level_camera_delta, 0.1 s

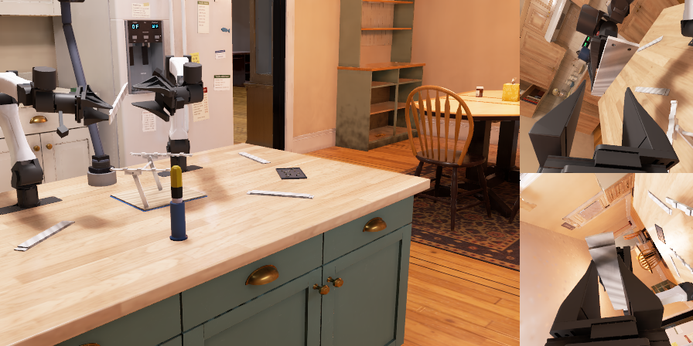R -420 234 1567, 97 9 22, -16 94 30, 30. L -370 200 1700, -79 6 -60, -18 93 33, 55. Camera 548, 0 25 97, 100 0 0

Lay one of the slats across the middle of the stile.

R500500500500500500490 L492504490500500499501
